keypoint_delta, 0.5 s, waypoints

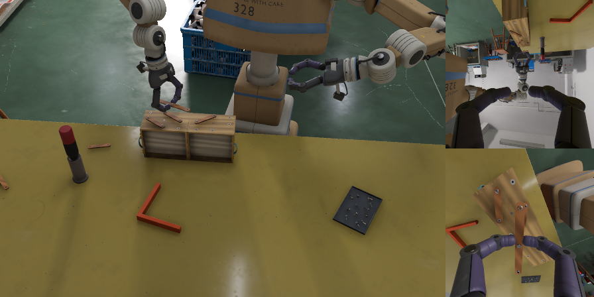R -144 843 1038, 19 98 -6, 58 -7 81, 8, tips 0 -14 129, 0 11 130. L 183 682 971, -92 31 24, -25 0 -97, 26, tips 0 22 130, 0 -21 131. Base. Camera 1781, 1 70 71, 100 -1 0

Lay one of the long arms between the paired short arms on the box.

R492515499463503519455507504t500503498i500496498 L500500500501500504499500495t500499500i500500500 B500501500
